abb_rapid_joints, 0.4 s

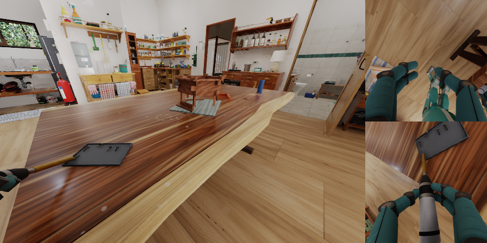R joints 113 18 -95 99 -117 89 83, 465 59 81, 51 -19 -84, -79 -48 -37, 20, tips 0 -19 145, 12 17 146, -12 18 146. L joints 55 104 -21 89 104 -104 134, 419 524 291, 0 0 -100, 55 -83 0, 33, tips 0 26 146, 12 -24 147, -12 -24 146. Torso joints 431. Base. Head -44 25. Camera 169 -64 240, 65 -63 -42, -70 -72 0
T_ROB_R: MoveAbsJ [112.9,17.8,-94.7,98.6,-117.3,89.4,83.0], vmax, fine, tool0;
T_ROB_R: g_MoveTo 20.2;
T_ROB_R: Set_thumb [0.0,-19.4,144.8];
T_ROB_R: Set_index [11.5,17.5,146.5];
T_ROB_R: Set_middle [-11.5,18.5,146.2];
T_ROB_L: MoveAbsJ [55.4,104.2,-20.7,88.6,103.9,-103.8,133.5], vmax, fine, tool0;
T_ROB_L: g_MoveTo 33.1;
T_ROB_L: Set_thumb [0.0,26.0,145.8];
T_ROB_L: Set_index [11.5,-24.4,147.1];
T_ROB_L: Set_middle [-11.5,-24.1,146.3];
Set_torso [431.5];
Set_base [0.0,0.0,0.0];
Set_head [-44.1,24.9];

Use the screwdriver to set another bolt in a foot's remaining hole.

T_ROB_R: MoveAbsJ [112.5,18.5,-95.1,98.8,-117.8,88.9,82.7], vmax, fine, tool0;
T_ROB_R: g_MoveTo 5.7;
T_ROB_R: Set_thumb [0.0,5.3,133.4];
T_ROB_R: Set_index [11.5,-1.1,139.3];
T_ROB_R: Set_middle [-11.5,-4.6,136.2];
T_ROB_L: MoveAbsJ [55.4,104.2,-20.6,88.6,103.9,-103.7,133.5], vmax, fine, tool0;
T_ROB_L: Set_thumb [0.0,25.9,145.9];
T_ROB_L: Set_index [11.5,-24.5,147.0];
T_ROB_L: Set_middle [-11.5,-24.0,146.3];
